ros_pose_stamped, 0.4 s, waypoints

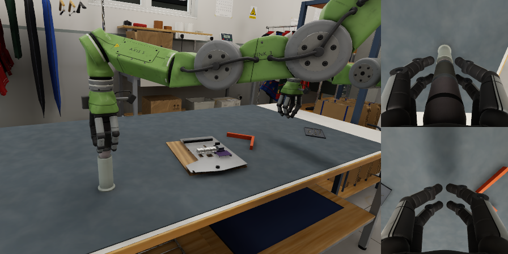R 550 -257 141, 1 0 -100, 13 99 1, 5, tips 18 -11 146, 18 11 146, -18 11 147, -18 -11 147. L 516 561 140, 0 0 -100, -100 -1 0, 35, tips 18 25 147, 18 -26 147, -18 -25 147, -18 26 146. Base. Camera -125 682 404, 81 -50 -31, -51 -86 6
right_pose: {position: {x: 0.5504, y: -0.2569, z: 0.1412}, orientation: {x: 0.064, y: 0.998, z: 0.002, w: 0.003}}
right_gripper: {position: 0.0054}
right_thumb: {thumb_x: 0.0184, thumb_y: -0.0107, thumb_z: 0.1462}
right_index: {index_x: 0.0184, index_y: 0.0107, index_z: 0.1462}
right_middle: {middle_x: -0.0184, middle_y: 0.0112, middle_z: 0.1467}
right_ring: {ring_x: -0.0184, ring_y: -0.0109, ring_z: 0.1467}
left_pose: {position: {x: 0.5164, y: 0.5606, z: 0.1398}, orientation: {x: -0.712, y: 0.702, z: 0.002, w: 0.001}}
left_gripper: {position: 0.0354}
left_thumb: {thumb_x: 0.0182, thumb_y: 0.0254, thumb_z: 0.1468}
left_index: {index_x: 0.0184, index_y: -0.0259, index_z: 0.1468}
left_middle: {middle_x: -0.0184, middle_y: -0.0252, middle_z: 0.1466}
left_ring: {ring_x: -0.0184, ring_y: 0.0256, ring_z: 0.1463}
base: {forward: 0.0000, left: 0.0000, turn_left: 0.000}

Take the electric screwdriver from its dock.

right_pose: {position: {x: 0.5504, y: -0.2570, z: 0.1413}, orientation: {x: 0.064, y: 0.998, z: 0.003, w: 0.003}}
right_gripper: {position: 0.0051}
right_thumb: {thumb_x: 0.0184, thumb_y: -0.0100, thumb_z: 0.1461}
right_middle: {middle_x: -0.0184, middle_y: 0.0118, middle_z: 0.1466}
right_ring: {ring_x: -0.0184, ring_y: -0.0106, ring_z: 0.1465}
left_pose: {position: {x: 0.5162, y: 0.5613, z: 0.1398}, orientation: {x: -0.712, y: 0.702, z: 0.002, w: 0.001}}
left_gripper: {position: 0.0274}
left_thumb: {thumb_x: 0.0183, thumb_y: 0.0204, thumb_z: 0.1469}
left_index: {index_x: 0.0184, index_y: -0.0214, index_z: 0.1468}
left_middle: {middle_x: -0.0184, middle_y: -0.0215, middle_z: 0.1467}
left_ring: {ring_x: -0.0184, ring_y: 0.0221, ring_z: 0.1464}
